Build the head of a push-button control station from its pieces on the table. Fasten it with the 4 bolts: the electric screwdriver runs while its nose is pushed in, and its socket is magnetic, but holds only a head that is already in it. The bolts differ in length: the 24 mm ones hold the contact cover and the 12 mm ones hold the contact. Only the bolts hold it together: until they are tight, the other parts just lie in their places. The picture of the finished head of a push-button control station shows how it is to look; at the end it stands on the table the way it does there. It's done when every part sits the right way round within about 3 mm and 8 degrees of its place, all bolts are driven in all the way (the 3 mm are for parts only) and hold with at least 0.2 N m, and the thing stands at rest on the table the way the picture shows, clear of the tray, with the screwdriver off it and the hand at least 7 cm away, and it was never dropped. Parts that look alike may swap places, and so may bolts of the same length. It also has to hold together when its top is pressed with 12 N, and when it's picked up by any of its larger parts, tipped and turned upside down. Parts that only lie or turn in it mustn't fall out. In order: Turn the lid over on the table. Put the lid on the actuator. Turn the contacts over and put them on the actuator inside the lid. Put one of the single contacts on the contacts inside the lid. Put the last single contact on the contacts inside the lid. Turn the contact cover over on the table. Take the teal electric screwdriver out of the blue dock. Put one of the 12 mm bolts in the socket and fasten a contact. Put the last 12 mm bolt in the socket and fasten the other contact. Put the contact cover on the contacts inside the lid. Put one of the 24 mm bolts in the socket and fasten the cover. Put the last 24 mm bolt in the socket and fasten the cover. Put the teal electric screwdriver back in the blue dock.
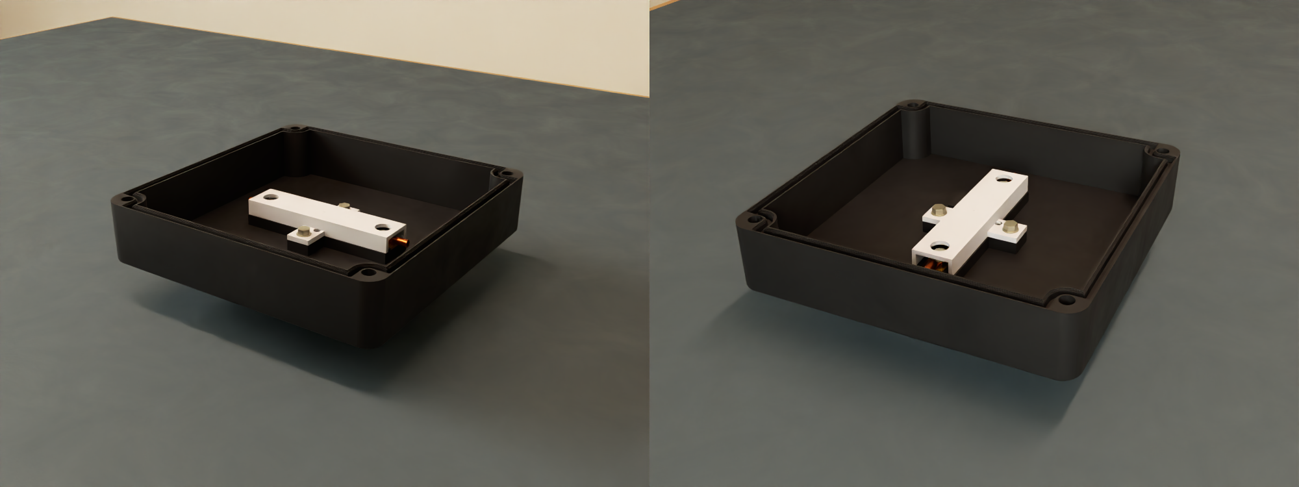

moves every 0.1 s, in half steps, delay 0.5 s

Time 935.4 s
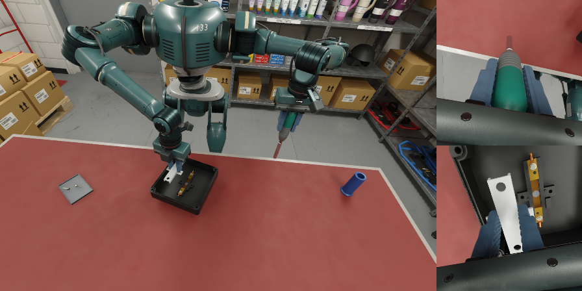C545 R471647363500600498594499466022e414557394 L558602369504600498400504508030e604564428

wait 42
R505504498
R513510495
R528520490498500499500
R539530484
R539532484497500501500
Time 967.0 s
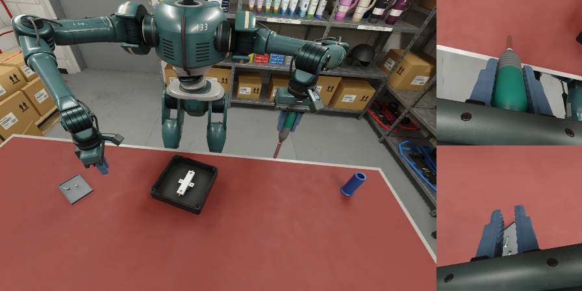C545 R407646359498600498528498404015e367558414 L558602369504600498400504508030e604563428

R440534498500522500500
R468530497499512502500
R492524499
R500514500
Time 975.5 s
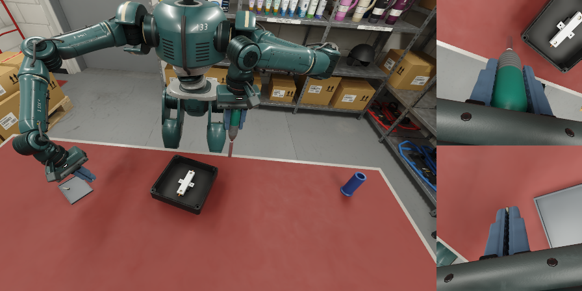C545 R402656357540591514426541447003e366573416 L512600367504600499401504490030e581561399

R550482500556548476500 L408496497499490502500
R552482501559544475500 L407496499499490502500
R551482498561542476500 L407494499499490502500
R551482498562538477500 L407494499500490500500
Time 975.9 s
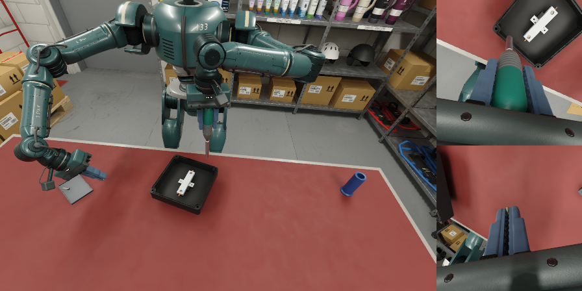C545 R413652356563576518423564497003e368577415 L493600366504600499402504483030e564559390

R550480500564536478500e525522487 L408494497500490500500
R550480500566532479500 L409496498499490502500
R548480499568526479500 L416496498499490502500
R548482499568522479500 L431500498499492502500
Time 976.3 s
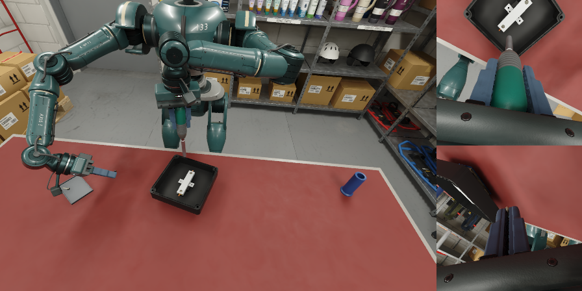C545 R423649355581555522442566549003e373583412 L473599365504600500403504475030e547558386

R544484499565518480500 L453506497
R543488501554514482500 L477512499498498499500
R544492504538510488500 L492516499
R541496507520506494500 L498514499
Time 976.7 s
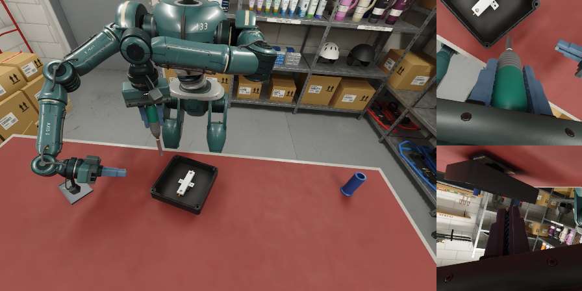C545 R433645355593531522467540586003e378588410 L454598364504600500405504468030e528556385

R533500505
R523502503503502499500
hold
R502500501500500500500
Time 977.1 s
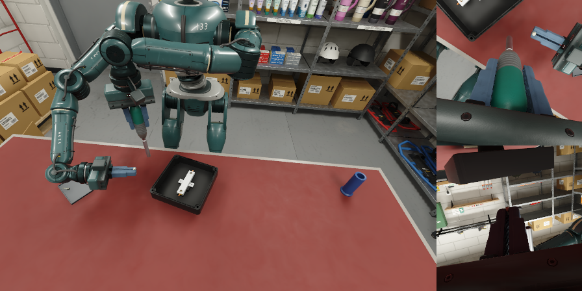C545 R441643355597512520479509597003e383593409 L448600364504600500406504466030e522556386

hold
hold
hold
hold
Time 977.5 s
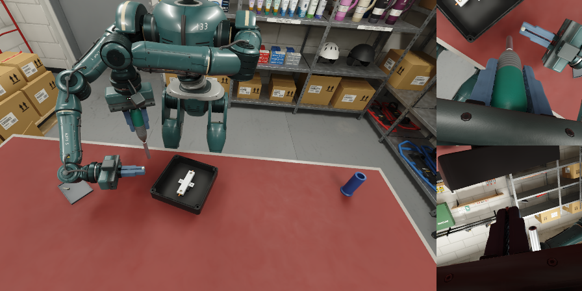C545 R447643356598509519481503598003e383594409 L448602364504600500406504466030e521557386

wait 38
L499500497500504500500
L495502491500510500500
L489504484500518500500
L485506478500524500500
L486506477500528500500
L487504475500528500500
L491504481500522500500
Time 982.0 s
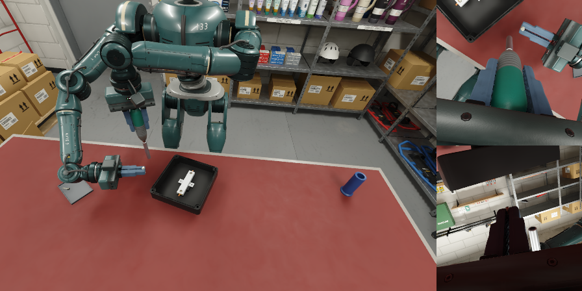C545 R447643356598509519481503598003e383594409 L448602363504600500405504468030e521557386

L494504489500514500500
L496506494500508500500
L499506497
L500506500
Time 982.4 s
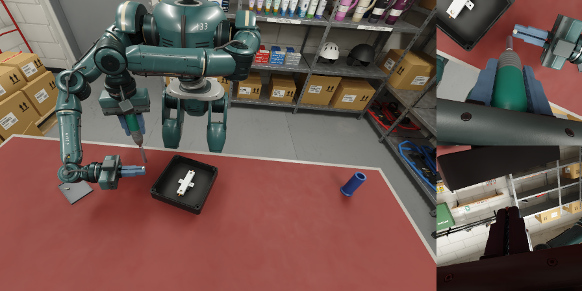C545 R447643356598509519481503598003e383594409 L445604359504600499401504485030e516558387

L499504502
hold
hold
L500500500
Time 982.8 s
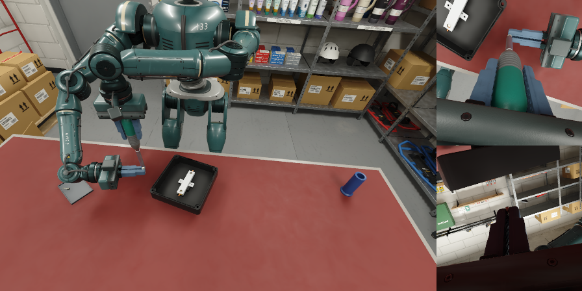C545 R447643356598509519481503598003e383594409 L444605357504600499400504495030e514558387

L500502500
hold
L501502498
hold
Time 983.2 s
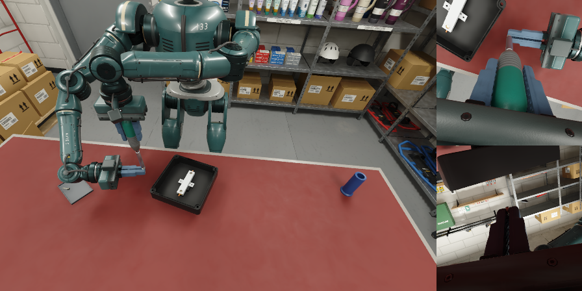C545 R447643356598509519481503598003e383594409 L443606357504600499400504495030e514559387

L503500503
L500498504
L497498501
hold
